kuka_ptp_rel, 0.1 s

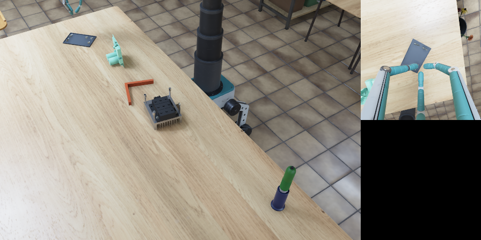R joints 48 42 -48 87 59 -98 169, 610 -354 155, -1 1 -100, -74 -67 0, 16, tips 0 -15 200, 13 7 200, -12 7 200. Torso joints 485. Base. Camera 1096 1359 1141, -38 -58 -72, -84 54 1

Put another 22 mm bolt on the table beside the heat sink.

PTP_REL {A1 -0.08, A2 0.16, A3 0.12, A4 -0.33, A5 0.16, A6 0.27, A7 -0.43}
GRIP(16.2)
SET_base({forward 0.0, left -4.8, turn_left -0.02})
